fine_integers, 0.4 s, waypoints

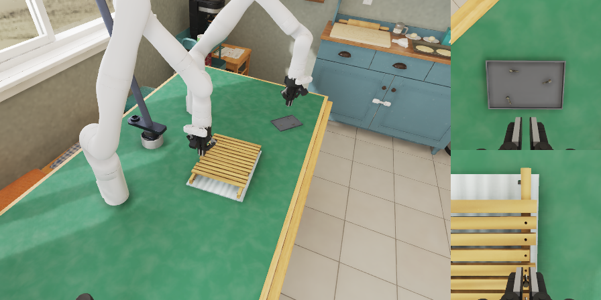R 284 -40 98, 0 -1 -100, -100 -8 0, 6. L 529 463 129, 1 0 -100, -63 -77 0, 8. Camera 678 -801 889, -26 69 -67, 92 40 5
28374,-4013,9781,23014,-21318,64,587,52900,46312,12918,-29578,10552,-98,800

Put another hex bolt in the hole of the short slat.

28373,-4016,9784,23013,-21319,65,362,52911,44871,10670,-26194,16906,46,900
